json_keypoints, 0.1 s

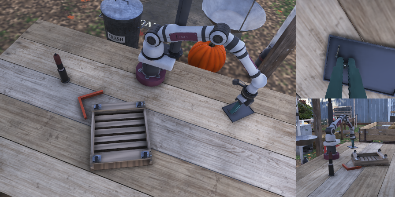R 72 489 17, 8 -7 -99, -77 63 -10, 8. Camera 806 200 986, -54 -13 -83, -33 94 7
{"arm": {"points": [63.1, 497.5, 136.1, 83.0, 480.6, 18.2, 61.6, 497.9, 15.4]}}

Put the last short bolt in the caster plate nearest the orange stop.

{"arm": {"points": [63.1, 497.5, 136.1, 80.1, 482.9, 17.8, 64.5, 495.6, 15.7]}}
